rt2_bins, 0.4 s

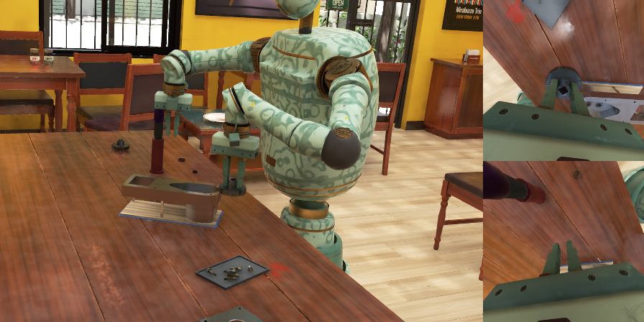R 404 -203 932, 0 0 -100, -90 43 0, 13. L 385 240 916, -1 0 -100, 76 -65 -1, 25. Base. Camera 1018 1610 1423, -41 -87 -29, -91 41 8

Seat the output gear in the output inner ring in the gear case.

0 128 128 128 128 128 128 224 134 54 129 128 128 51 254 128 128 128
